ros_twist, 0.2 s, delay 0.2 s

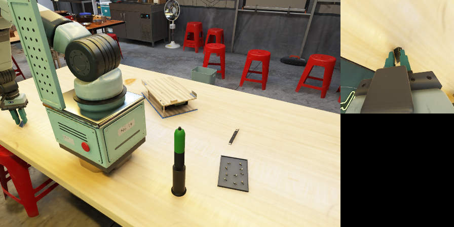R -58 480 21, 1 0 -100, 75 -66 1, 18. Camera -430 -567 579, 72 46 -51, 54 -84 -1

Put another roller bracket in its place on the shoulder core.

twist: {linear: {x: 0.000, y: -0.003, z: 0.011}, angular: {x: 0.00, y: 0.00, z: 0.00}}
gripper: {position: 0.018}
